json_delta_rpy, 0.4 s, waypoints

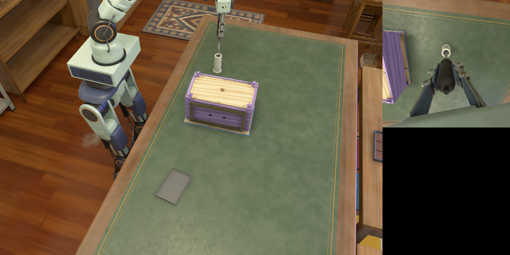R 428 406 1021, -1 -1 -100, -37 93 0, 30. Base. Camera 738 -1001 2000, -20 60 -77, 95 31 -1

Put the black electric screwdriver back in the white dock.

{"arm": {"position": {"x": -0.7, "y": -0.2, "z": -61.3}, "rotation": {"roll": 0.5, "pitch": 0.2, "yaw": 0.0}, "grip": 0.00}, "base": {"forward": -0.1, "left": 0.2, "turn_left": 0.0}}
